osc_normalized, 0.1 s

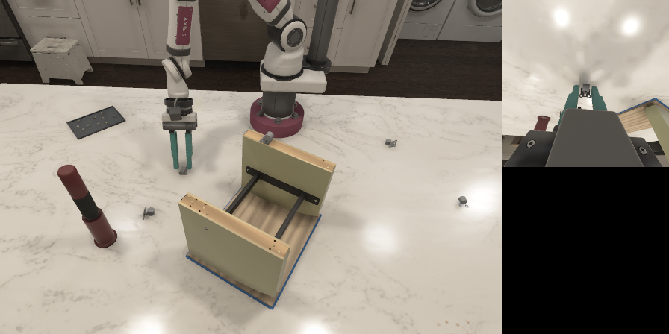R 230 -262 24, 42 1 -91, -2 100 1, 23. Camera 796 -96 610, -69 2 -72, -1 100 4

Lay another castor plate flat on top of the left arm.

[0.003, 0.000, -0.008, 0.000, 0.000, 0.000, 0.43]
